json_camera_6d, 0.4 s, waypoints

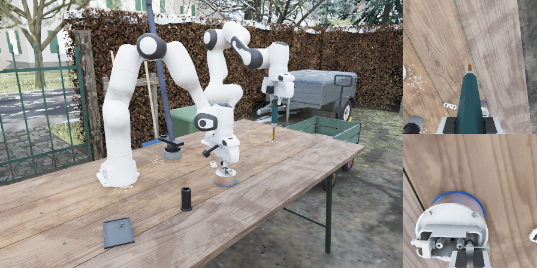R 104 138 1364, 1 95 30, -47 -26 84, 7. L 374 -162 1446, 0 96 29, 44 26 -86, 28. Camera 1387, 0 -95 -30
{"right": {"position": [0.104, 0.138, 1.364], "rotation": [-0.882, 0.151, -0.446, -0.471, -0.260, 0.843], "gripper": 0.007}, "left": {"position": [0.374, -0.162, 1.446], "rotation": [0.898, -0.127, 0.421, 0.439, 0.265, -0.858], "gripper": 0.028}}

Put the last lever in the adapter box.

{"right": {"position": [0.103, 0.141, 1.365], "rotation": [-0.882, 0.151, -0.446, -0.471, -0.260, 0.843], "gripper": 0.000}, "left": {"position": [0.374, -0.163, 1.446], "rotation": [0.898, -0.127, 0.421, 0.440, 0.264, -0.858], "gripper": 0.000}}
